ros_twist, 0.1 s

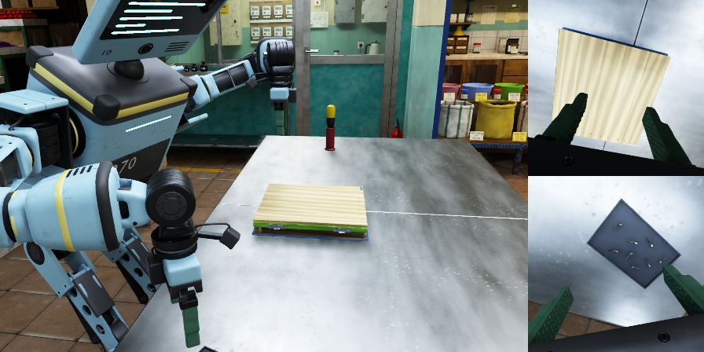R 508 -365 117, 0 0 -100, 74 -67 0, 108. L 398 302 268, 0 1 -100, -28 96 1, 66. Base. Camera 885 -832 563, -41 85 -34, 90 43 -3

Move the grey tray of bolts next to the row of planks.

right_twist: {linear: {x: 0.066, y: -0.038, z: -0.088}, angular: {x: 0.00, y: 0.01, z: 1.25}}
right_gripper: {position: 0.108}
left_twist: {linear: {x: 0.000, y: 0.000, z: 0.000}, angular: {x: 0.00, y: 0.00, z: 0.00}}
left_gripper: {position: 0.066}
cmd_vel: {linear: {x: 0.000, y: 0.000}, angular: {z: 0.00}}
